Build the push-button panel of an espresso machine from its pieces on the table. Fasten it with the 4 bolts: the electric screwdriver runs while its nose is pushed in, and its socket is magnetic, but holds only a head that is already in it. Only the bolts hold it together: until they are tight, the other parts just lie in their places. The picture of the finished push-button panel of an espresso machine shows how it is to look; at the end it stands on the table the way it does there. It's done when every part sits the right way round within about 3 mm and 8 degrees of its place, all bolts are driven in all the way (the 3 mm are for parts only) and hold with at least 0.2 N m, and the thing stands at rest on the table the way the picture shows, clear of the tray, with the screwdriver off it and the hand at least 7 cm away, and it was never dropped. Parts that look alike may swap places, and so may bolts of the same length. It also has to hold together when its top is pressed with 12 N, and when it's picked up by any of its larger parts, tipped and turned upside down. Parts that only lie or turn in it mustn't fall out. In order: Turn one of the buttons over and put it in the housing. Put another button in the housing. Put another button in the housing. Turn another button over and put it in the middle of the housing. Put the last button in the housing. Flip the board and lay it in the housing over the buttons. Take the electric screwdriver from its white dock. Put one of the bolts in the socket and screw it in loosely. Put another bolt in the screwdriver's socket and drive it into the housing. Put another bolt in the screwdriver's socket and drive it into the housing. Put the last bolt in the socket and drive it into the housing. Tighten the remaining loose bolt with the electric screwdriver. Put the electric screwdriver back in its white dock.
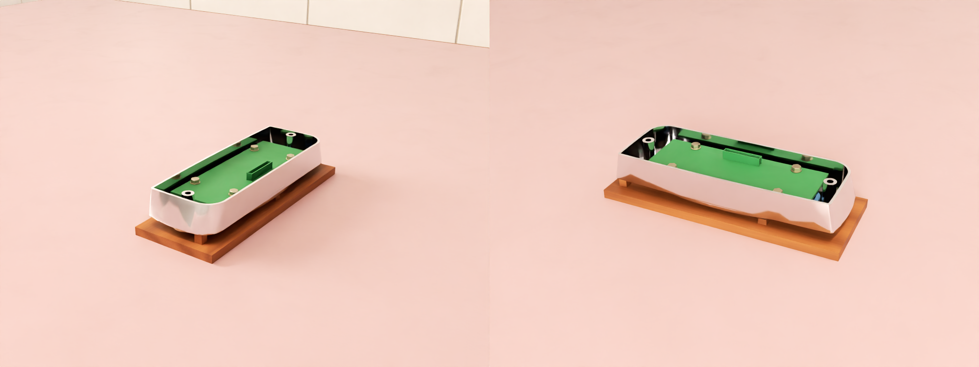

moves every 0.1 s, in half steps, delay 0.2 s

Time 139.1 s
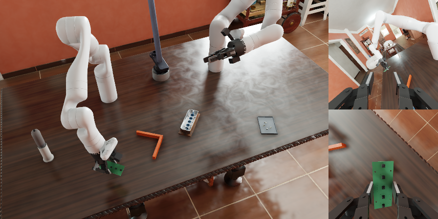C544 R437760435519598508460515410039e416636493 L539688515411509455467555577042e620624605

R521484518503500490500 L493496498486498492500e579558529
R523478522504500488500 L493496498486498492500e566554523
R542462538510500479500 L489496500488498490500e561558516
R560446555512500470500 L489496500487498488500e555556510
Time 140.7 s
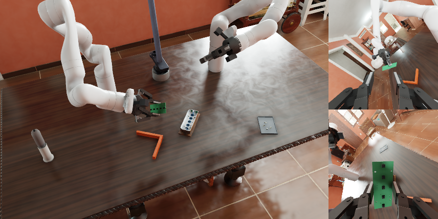C544 R487718478581550532493562422039e400625507 L535687515413512452474571565042e645644612

R567434567514500463500
R566436565515500465500
R570436564515500465500
R571438559514500467500
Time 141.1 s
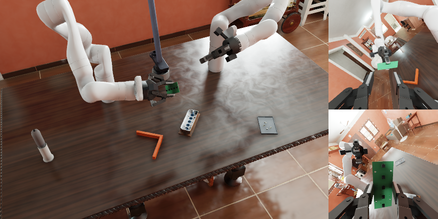C544 R502703492590525536510569428039e399625507 L535687515413512452474571565042e645644612

R565452551510500475500
R559472540506500483500
R549488529505500490500
R536498517
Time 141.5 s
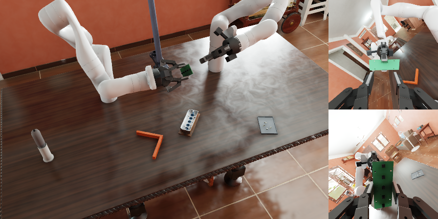C544 R517692503593503537524571433039e401628504 L535687515413512452474571565042e645644612

R520502508
hold
hold
hold
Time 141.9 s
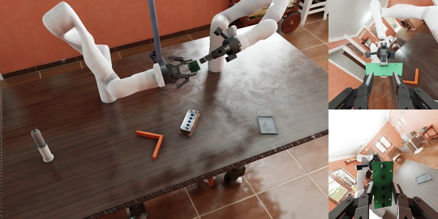C544 R523691506593500537526571435039e404630500 L535687515413512452474571565042e645644612

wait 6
L492502496
L485502493e510516479
L474504488e516528469
L470506483e520536461
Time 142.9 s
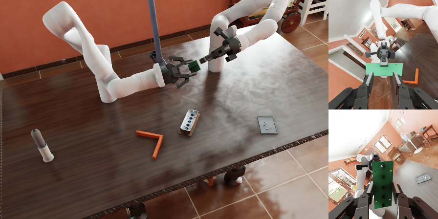C544 R523691506593500537526571434039e404630501 L535687514413512452474571565042e645644611

L469506486e517536460
L476506487e514530467
L484504491500500500500e511524477
L490500495e510520486
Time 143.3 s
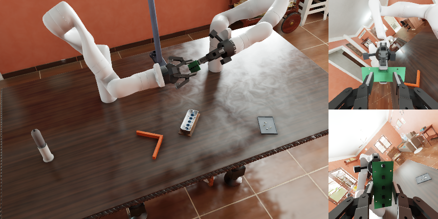C544 R523691506593500537526571434039e405630501 L529688512413512452474571566042e649651604

Le507512495
hold
hold
L500500500500500500489
